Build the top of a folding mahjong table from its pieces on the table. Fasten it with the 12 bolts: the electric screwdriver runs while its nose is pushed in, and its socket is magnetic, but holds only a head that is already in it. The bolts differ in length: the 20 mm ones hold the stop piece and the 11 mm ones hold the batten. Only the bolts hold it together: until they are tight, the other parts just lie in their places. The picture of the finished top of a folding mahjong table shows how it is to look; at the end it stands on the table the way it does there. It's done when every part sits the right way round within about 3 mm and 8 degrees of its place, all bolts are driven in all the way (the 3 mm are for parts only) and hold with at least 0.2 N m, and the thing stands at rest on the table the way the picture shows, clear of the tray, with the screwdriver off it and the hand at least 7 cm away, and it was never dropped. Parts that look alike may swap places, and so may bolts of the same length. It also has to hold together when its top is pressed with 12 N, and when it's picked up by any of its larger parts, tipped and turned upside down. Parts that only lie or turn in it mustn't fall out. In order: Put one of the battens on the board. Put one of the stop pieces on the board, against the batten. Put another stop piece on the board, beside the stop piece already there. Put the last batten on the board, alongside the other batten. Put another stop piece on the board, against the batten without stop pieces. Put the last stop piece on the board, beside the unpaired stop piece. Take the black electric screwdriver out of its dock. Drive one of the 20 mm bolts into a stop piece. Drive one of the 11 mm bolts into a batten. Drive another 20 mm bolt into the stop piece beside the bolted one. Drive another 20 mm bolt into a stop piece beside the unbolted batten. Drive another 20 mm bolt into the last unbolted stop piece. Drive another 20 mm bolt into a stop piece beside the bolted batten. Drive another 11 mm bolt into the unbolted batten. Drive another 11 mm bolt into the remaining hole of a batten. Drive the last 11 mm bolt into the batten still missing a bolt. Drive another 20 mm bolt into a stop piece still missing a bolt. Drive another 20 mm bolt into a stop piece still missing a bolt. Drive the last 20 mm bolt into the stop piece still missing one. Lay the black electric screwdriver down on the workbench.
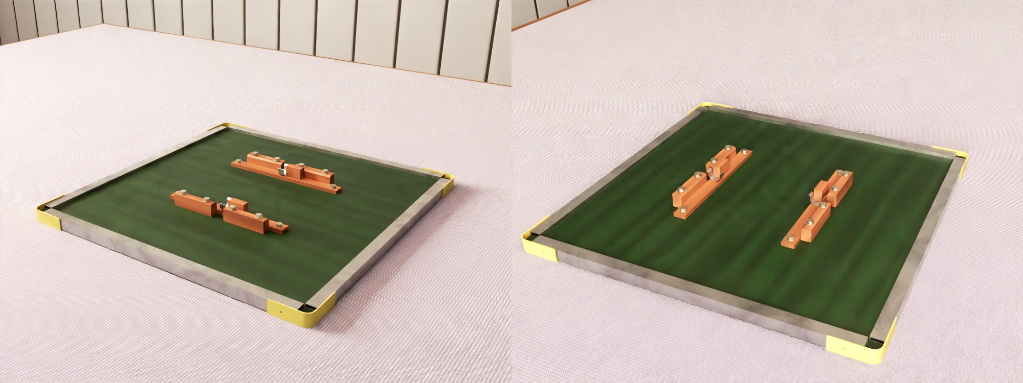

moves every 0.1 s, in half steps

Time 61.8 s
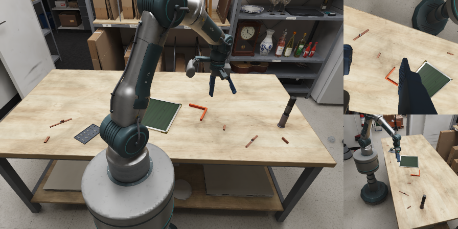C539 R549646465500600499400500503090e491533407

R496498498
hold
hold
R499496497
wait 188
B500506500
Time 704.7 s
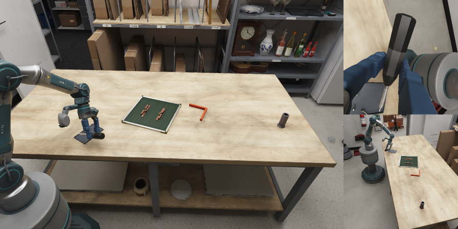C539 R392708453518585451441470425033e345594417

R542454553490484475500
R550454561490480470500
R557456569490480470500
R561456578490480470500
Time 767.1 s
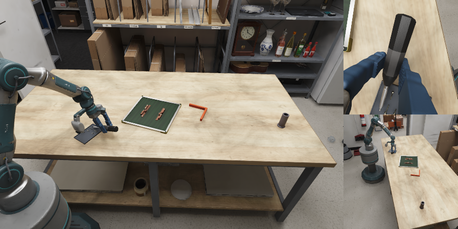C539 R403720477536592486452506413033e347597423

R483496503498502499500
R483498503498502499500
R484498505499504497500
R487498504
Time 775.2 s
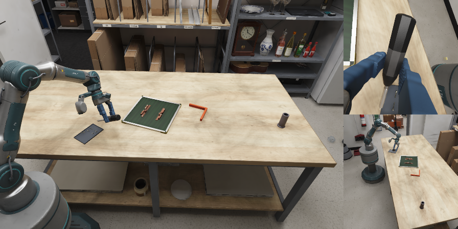C539 R409705481533584457442482421033e351605436

R558436563470490449500
R570442570472490450500
R577452573474488453500
R577460573477482457500
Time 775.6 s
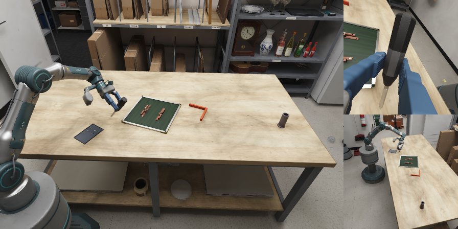C539 R424692497564553445442487420033e352619451

R579466574481474459500
R584468577483466458500
R586472578485462459500
R583478574486458457500
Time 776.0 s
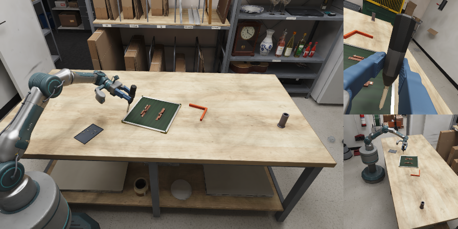C539 R441686514586525455456491411033e355632460

R581484571490456459500
R583488567493454465500
R587492558499454475500
R596494545503456486500
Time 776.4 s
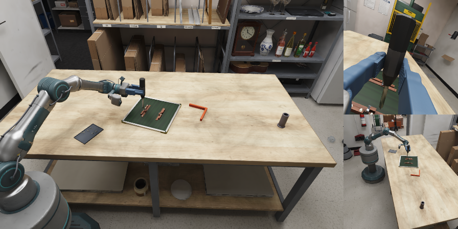C539 R459684528599500484484494401033e361638461

R601498536504454493500
R603500537505452498500
R593502534506450501500
R578502528504452502500
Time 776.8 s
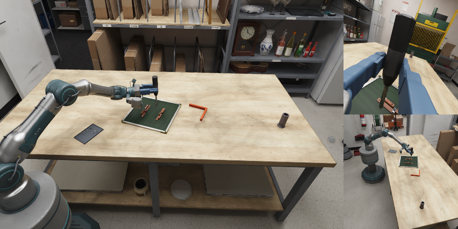C539 R480684537599497517517498401033e372639456

R557506520502460501500
R542512515502474501500
R527516509502484501500
R514516503
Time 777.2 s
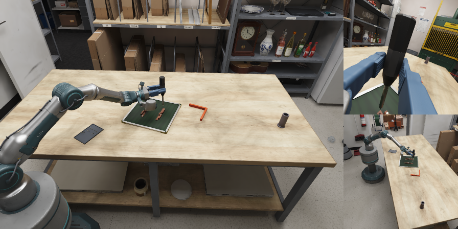C539 R490688541593497537537499407033e380641451

R505508496
hold
hold
hold
hold
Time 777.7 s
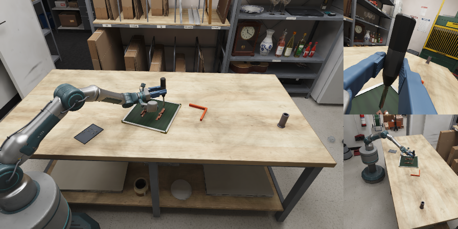C539 R491689541592497538538499407033e381641451

hold
hold
hold
hold
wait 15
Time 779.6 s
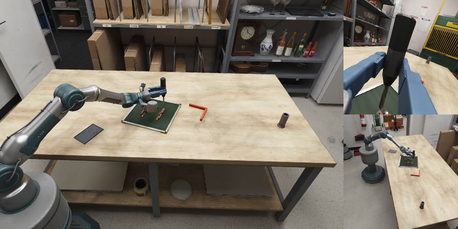C539 R491689541592497538538499408033e381641451

hold
hold
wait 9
R497498496
R496500495
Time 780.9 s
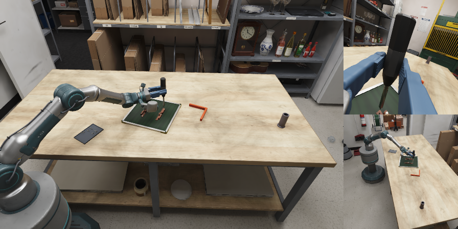C539 R491689541592497538538499408033e381641451

R495502493
R496502495
R496500495
R497498496
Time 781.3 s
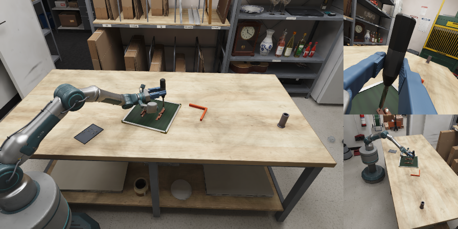C539 R490691540592497538538499408033e381642451

hold
hold
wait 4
R498498499
R498502499
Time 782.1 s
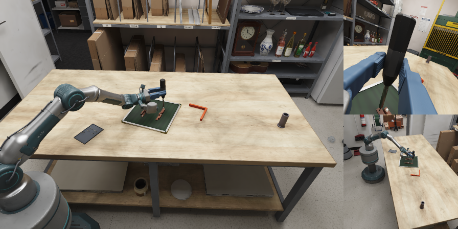C539 R490691540592497538538499408033e381642452

R498506499
R498504499
R496502498
hold
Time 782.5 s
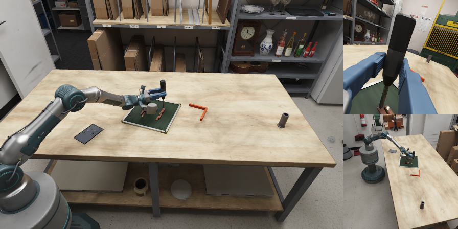C539 R490693540592497538538499408033e381643452

hold
R498494499
hold
hold
R497496496502500501500
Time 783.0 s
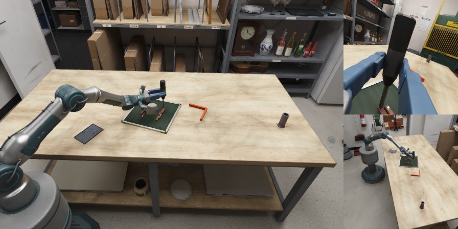C539 R490693540592497538538499408033e381643452

hold
R497498496
R496502498
R496504498
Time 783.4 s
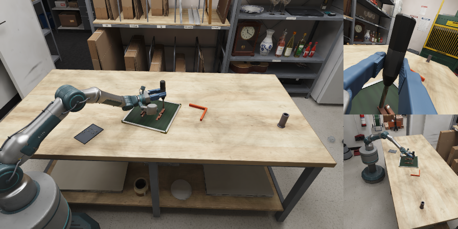C539 R490694540593497538538499407033e381643452

R496506498
R497510496
R495512497
R496512498
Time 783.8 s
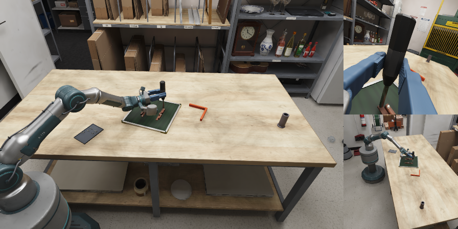C539 R490695540592496538538500407033e382644452

R496512498
hold
hold
R496510498
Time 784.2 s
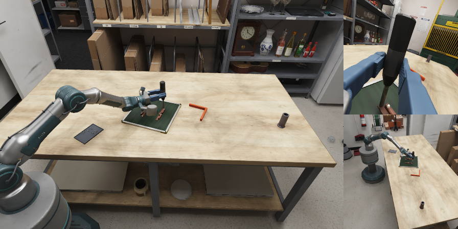C539 R490695540592496538538500407033e382645453

hold
hold
R498510499
hold
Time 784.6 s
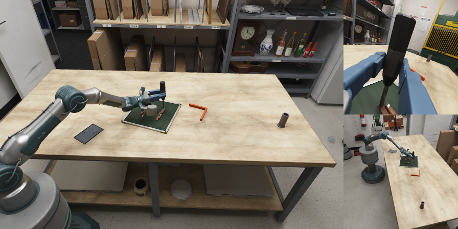C539 R490695540592497538538500407033e382645453

R496510498
hold
R496510498
hold
